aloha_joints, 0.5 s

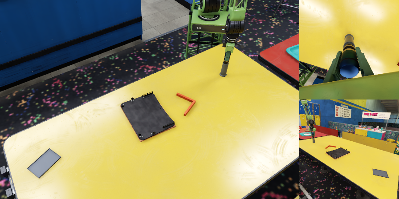R joints -14 31 136 0 13 -68, 586 131 900, 0 0 -100, 99 -13 0, 36. Torso joints 630. Base. Camera 1988 -98 1971, -66 -14 -73, -18 98 -3
[-0.245, 0.537, 2.376, -0.004, 0.227, -1.196, 0.35, 0.630, 0.000, 0.000, 0.000]

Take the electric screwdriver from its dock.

[-0.245, 0.454, 2.344, -0.003, 0.342, -1.197, 0.25, 0.630, 0.000, 0.000, 0.000]
